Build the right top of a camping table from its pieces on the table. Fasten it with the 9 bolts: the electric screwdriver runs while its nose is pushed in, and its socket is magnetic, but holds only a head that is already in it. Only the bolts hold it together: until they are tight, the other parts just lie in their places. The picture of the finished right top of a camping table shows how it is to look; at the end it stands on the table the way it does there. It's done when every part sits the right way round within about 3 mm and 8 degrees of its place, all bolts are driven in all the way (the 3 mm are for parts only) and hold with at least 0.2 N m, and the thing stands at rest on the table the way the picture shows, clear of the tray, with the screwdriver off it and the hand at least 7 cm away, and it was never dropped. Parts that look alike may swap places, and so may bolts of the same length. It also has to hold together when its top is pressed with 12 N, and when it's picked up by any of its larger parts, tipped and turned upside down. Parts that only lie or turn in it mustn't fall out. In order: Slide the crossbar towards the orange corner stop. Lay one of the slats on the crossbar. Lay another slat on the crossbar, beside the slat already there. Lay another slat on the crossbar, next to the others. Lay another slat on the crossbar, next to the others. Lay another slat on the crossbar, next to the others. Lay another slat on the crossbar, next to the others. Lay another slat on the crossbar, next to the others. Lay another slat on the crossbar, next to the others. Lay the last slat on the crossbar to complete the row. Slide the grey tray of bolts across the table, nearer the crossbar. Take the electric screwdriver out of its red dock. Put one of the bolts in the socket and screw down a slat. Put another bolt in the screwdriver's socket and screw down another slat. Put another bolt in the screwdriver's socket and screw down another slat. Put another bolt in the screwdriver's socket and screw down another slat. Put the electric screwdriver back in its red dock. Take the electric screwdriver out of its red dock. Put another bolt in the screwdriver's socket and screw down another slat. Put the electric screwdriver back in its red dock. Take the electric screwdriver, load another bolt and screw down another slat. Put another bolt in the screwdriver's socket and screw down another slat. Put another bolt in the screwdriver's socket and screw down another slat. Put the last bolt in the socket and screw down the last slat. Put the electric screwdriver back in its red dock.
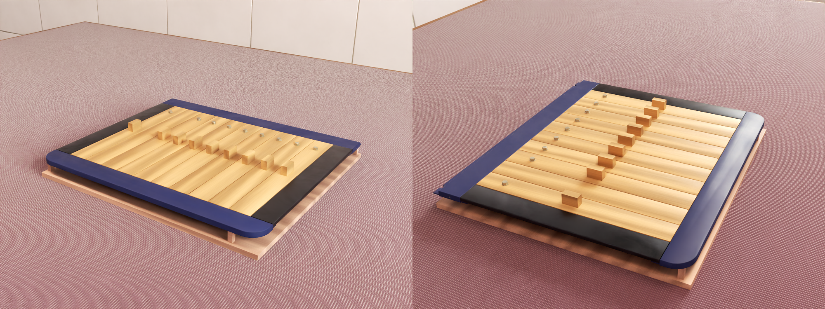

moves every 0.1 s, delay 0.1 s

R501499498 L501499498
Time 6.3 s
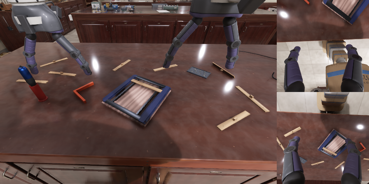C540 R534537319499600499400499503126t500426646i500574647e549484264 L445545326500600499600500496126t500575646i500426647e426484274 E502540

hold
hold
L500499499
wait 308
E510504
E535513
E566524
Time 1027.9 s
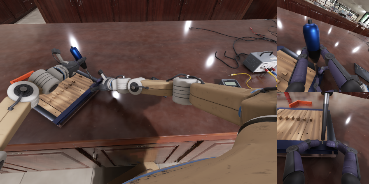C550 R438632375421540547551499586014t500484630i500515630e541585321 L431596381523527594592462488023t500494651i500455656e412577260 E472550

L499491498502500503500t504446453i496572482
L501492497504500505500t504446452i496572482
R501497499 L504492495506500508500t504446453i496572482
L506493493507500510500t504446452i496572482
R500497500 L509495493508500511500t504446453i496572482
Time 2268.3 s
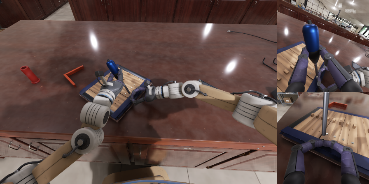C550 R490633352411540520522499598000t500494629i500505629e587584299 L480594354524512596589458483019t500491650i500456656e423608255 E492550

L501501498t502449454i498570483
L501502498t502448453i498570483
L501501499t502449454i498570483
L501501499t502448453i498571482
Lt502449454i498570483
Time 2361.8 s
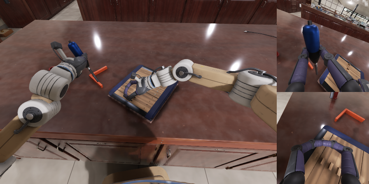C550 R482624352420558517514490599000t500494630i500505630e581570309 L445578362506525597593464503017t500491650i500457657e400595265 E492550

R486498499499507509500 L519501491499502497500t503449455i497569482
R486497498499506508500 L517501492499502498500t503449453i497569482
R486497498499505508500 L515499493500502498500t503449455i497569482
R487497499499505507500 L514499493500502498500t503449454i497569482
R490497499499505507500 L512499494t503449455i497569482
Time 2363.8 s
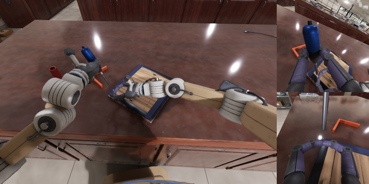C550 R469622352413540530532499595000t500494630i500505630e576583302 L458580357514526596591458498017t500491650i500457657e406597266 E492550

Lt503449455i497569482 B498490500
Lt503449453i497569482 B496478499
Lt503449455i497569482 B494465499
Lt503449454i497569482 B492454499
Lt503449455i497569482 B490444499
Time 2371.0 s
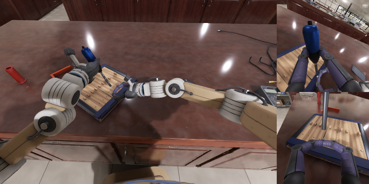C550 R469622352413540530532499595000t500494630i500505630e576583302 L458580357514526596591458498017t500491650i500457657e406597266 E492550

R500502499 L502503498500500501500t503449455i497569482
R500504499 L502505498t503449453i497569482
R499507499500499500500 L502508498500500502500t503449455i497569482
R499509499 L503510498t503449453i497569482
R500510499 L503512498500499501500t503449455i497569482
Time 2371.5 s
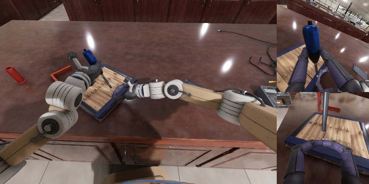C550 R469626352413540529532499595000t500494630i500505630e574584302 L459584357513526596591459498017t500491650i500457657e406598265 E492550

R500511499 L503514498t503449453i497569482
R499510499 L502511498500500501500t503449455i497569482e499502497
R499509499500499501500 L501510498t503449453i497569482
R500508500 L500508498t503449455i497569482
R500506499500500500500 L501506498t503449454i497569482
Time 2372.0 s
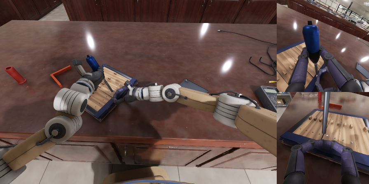C550 R469631352413539528531499595000t500494630i500505630e572586301 L459591357513526596592460499017t500491650i500457657e406599264 E492550

R500503499 L501503498t503449455i497569482
R500501498 L501502498t503449453i497569482
Lt503449455i497569482
Lt503449453i497569482
Lt503449455i497569482
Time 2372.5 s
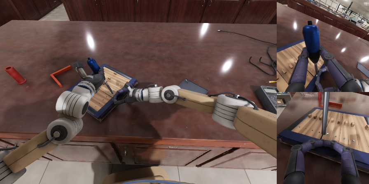C550 R468633352413539529531499595000t500494630i500505630e571587300 L459593357513526596592460499017t500491650i500457657e406600262 E492550

Lt503449453i497569482
Lt503449455i497569482
Lt503449454i497569482
Lt503449455i497569482
Lt503449453i497569482
Lt503449455i497569482
Lt503449453i497569482
Lt503449455i497569482
Lt503449453i497569482
Lt503449455i497569482
Lt503449454i497569482
Lt503449455i497569482
Lt503449453i497569482
Lt503449455i497569482
Lt503449453i497569482
Lt503449455i497569482
Lt503449453i497569482
Lt503449455i497569482
Lt503449454i497569482
Lt503449455i497569482
Lt503449453i497569482
Lt503449455i497569482
Lt503449453i497569482
Lt503449455i497569482
Lt503449453i497569482
Lt503449455i497569482
Lt503449454i497569482
Lt503449455i497569482
Lt503449453i497569482
Lt503449455i497569482
Lt503449453i497569482
Lt503449455i497569482
Lt503449453i497569482
Lt503449455i497569482
Lt503449454i497569482
Lt503449455i497569482
Lt503449453i497569482
Lt503449455i497569482
Lt503449453i497569482
Lt503449455i497569482
Lt503449453i497569482
Lt503449455i497569482
Lt503449454i497569482
Lt503449455i497569482
Lt503449453i497569482
Lt503449455i497569482
Lt503449453i497569482
Lt503449455i497569482
Lt503449454i497569482
Lt503449455i497569482
Lt503449453i497569482
Lt503449455i497569482
Lt503449453i497569482
Lt503449455i497569482
Lt503449453i497569482
Lt503449455i497569482
R501499499 Lt503449454i497569482
Lt503449455i497569482
Lt503449453i497569482
R500500499 Lt503449455i497569482
Lt503449453i497569482
L500498499t503449455i497569482
Lt503449454i497569482
Lt503449455i497569482
Lt503449453i497569482
Lt503449455i497569482
Lt503449453i497569482
Lt503449455i497569482
Lt503449453i497569482
Lt503449455i497569482
Lt503449454i497569482
Lt503449455i497569482
Lt503449453i497569482
Lt503449455i497569482
Lt503449453i497569482
Lt503449455i497569482
Lt503449454i497569482
Lt503449455i497569482
Lt503449453i497569482
Lt503449455i497569482
Lt503449453i497569482
Lt503449455i497569482
Lt503449454i497569482
Lt503449455i497569482
Lt503449453i497569482
Lt503449455i497569482
Lt503449453i497569482
Lt503449455i497569482
Lt503449453i497569482
Lt503449455i497569482
Lt503449454i497569482
Lt503449455i497569482
Lt503449453i497569482
Lt503449455i497569482
Lt503449453i497569482
Lt503449455i497569482
Lt503449454i497569482
Lt503449455i497569482
Lt503449453i497569482
Lt503449455i497569482
Lt503449453i497569482
Lt503449455i497569482
Lt503449454i497569482
Lt503449455i497569482
Lt503449453i497569482
Lt503449455i497569482
Lt503449453i497569482
Lt503449455i497569482
Lt503449454i497569482
Lt503449455i497569482
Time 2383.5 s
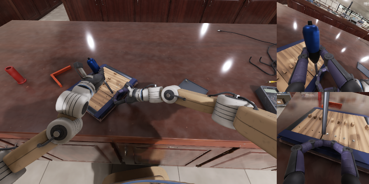C550 R468633352413539529531499595000t500494629i500505630e571587300 L459593357513526596592460499017t500491650i500457657e406600262 E492550

Lt503449453i497569482
Lt503449455i497569482
Lt503449453i497569482
Lt503449455i497569482
Lt503449454i497569482
Lt503449455i497569482
Lt503449453i497569482
Lt503449455i497569482
Lt503449453i497569482
Lt503449455i497569482
Lt503449453i497569482
Lt503449455i497569482
Lt503449454i497569482
Lt503449455i497569482
Lt503449453i497569482
Lt503449455i497569482
Lt503449453i497569482
Lt503449455i497569482
Lt503449454i497569482
Lt503449455i497569482
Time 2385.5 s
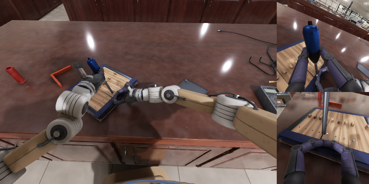C550 R468633352413539529531499595000t500494629i500505630e571587300 L459593357513526596592460499017t500491650i500457657e406600262 E492550

Lt503449453i497569482
Lt503449455i497569482
Lt503449453i497569482
Lt503449455i497569482
Lt503449454i497569482
Lt503449455i497569482
Lt503449453i497569482
Lt503449455i497569482
Lt503449453i497569482
Lt503449455i497569482
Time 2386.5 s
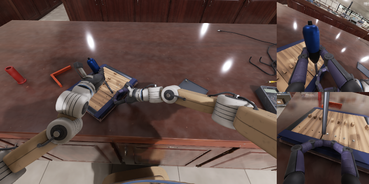C550 R468633352413539529531499595000t500494629i500505630e571587300 L459593357513526596592460499017t500491650i500457657e406600262 E492550

Lt503449454i497569482
Lt503449455i497569482
Lt503449453i497569482
Lt503449455i497569482
Lt503449453i497569482
Lt503449455i497569482
Lt503449454i497569482
Lt503449455i497569482
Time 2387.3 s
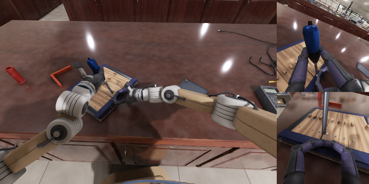C550 R468633352413539529531499595000t500494629i500505630e571587300 L459593357513526596592460499017t500491650i500458657e406600262 E492550

Lt503449453i497569482
Lt503449455i497569482
Lt503449453i497569482
Lt503449455i497569482
Lt503449453i497569482
Lt503449455i497569482
Lt503449454i497569482
Lt503449455i497569482
Lt503449453i497569482
Lt503449455i497569482
Lt503449453i497569482
Lt503449455i497569482
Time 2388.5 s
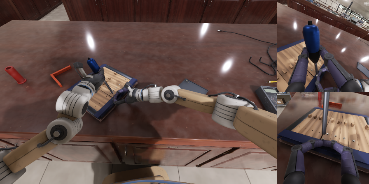C550 R468633352413539529531499595000t500494629i500505630e571587300 L459593357513526596592460499017t500491650i500458657e406600262 E492550

L501499498t503449454i497569482
L502500498t503449455i497569482
L502502497t503449453i497569482
L502502497t503449455i497569482
R501499499 L502502497t503449453i497569482
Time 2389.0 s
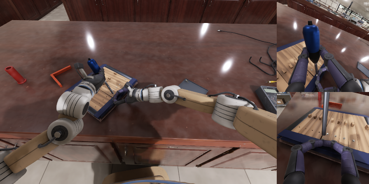C550 R468633352413539529531499595000t500494629i500505630e571587300 L460594356513526596592460499017t500491650i500458657e406600262 E492550

L502501497t503449455i497569482
L502500497t503449454i497569482
L502500498t503449455i497569482
Lt503449453i497569482
Lt503449455i497569482
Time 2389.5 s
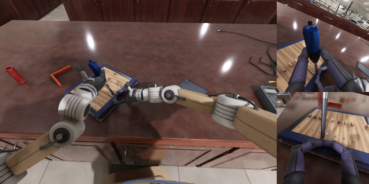C550 R468633352413540529531499595000t500494630i500505630e571587300 L460596356513526596592460499017t500491650i500458657e407601261 E492550

Lt503449453i497569482
Lt503449455i497569482
Lt503449454i497569482
Lt503449455i497569482
Lt503449453i497569482
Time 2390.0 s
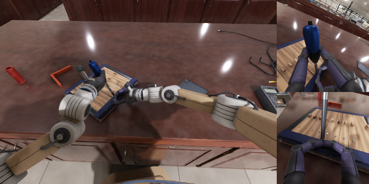C550 R468633352413540529531499595000t500494630i500505630e571587300 L460596356513526596592460499017t500491650i500458657e407601261 E492550

Lt503449455i497569482
Lt503449453i497569482
Lt503449455i497569482
Lt503449454i497569482
Lt503449455i497569482
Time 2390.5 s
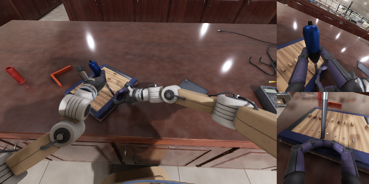C550 R468633352413540529531499595000t500494630i500505630e571587300 L460596356513526596592460499017t500491650i500458657e407601261 E492550

Lt503449453i497569482
Lt503449455i497569482
Lt503449453i497569482
Lt503449455i497569482
Lt503449454i497569482
Lt503449455i497569482
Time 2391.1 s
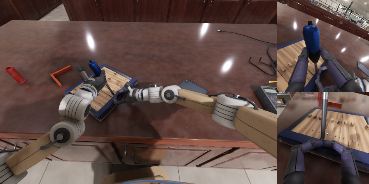C550 R468633352413540529531499595000t500494630i500505630e571587300 L460596356513526596592460499016t500491650i500458657e407601261 E492550

Lt503449453i497569482
Lt503449455i497569482
Lt503449453i497569482
Lt503449455i497569482
Lt503449454i497569482
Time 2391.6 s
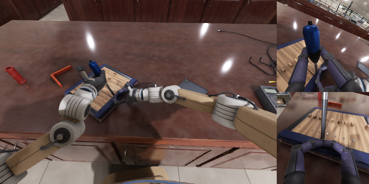C550 R468633352413540529531499595000t500494630i500505630e571587300 L460596356513526596592460499016t500491650i500458657e407601261 E492550

Lt503449455i497569482
Lt503449453i497569482
Lt503449455i497569482
Lt503449454i497569482
Lt503449455i497569482
Lt503449453i497569482
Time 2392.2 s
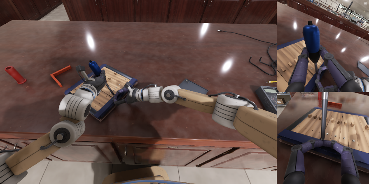C550 R468633352413540529531499595000t500494630i500505630e571587300 L460596356513526596592460499016t500491650i500458657e407601261 E492550

Ri500495497 Lt503449455i497569482
Lt503449454i497569482
Lt503449455i497569482
Lt503449453i497569482
Lt503449455i497569482
Lt504449454i497569482
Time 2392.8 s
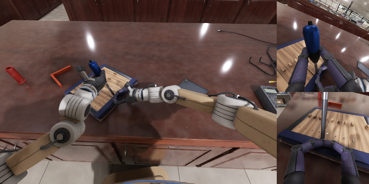C550 R468633352413540529531499595000t500494630i500505630e571587300 L460596356513526596592460499016t500491650i500458657e407601261 E492550

Lt503449455i497569482
Lt504449453i497569482
Lt503449455i497569482
Lt504449454i497569482
Lt503449455i497569482
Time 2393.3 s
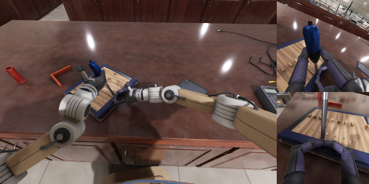C550 R468633352413540529531499595000t500494630i500505630e571587300 L460596356513526596592460499016t500491650i500458657e407601261 E492550

Lt504449453i497569482
Lt503449455i497569482
Lt504449453i497569482
Lt503449455i497569482
Lt504449454i497569482
Lt504449455i497569482
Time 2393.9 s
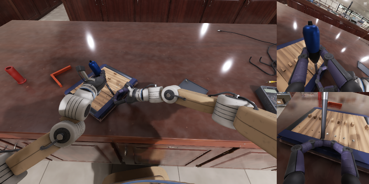C550 R468633352413540529531499595000t500494630i500505630e571587300 L460596356513526596592460499016t500491650i500458657e407601261 E492550

Lt504449453i497569482
Lt504449455i497569482
Lt504449453i497569482
Lt504449455i497569482
Lt504449454i497569482
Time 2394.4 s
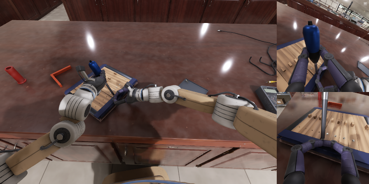C550 R468633352413540529531499595000t500494630i500505630e571587300 L460596356513526596592460499016t500491650i500458657e407601261 E492550

Lt504449455i497569482
Lt504449453i497569482
Lt504449455i497569482
Lt504449453i497569482
Lt504449455i497569482
Lt504449453i497569482
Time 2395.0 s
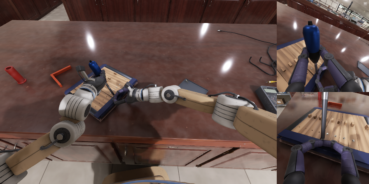C550 R468633352413540529531499595000t500494630i500505630e571587300 L460596356513526596592460499016t500491650i500458657e407601261 E492550

Lt504449455i497569482
Lt504449453i497569482
Lt504449455i497569482
Lt504449453i497569482
Lt504449455i497569482
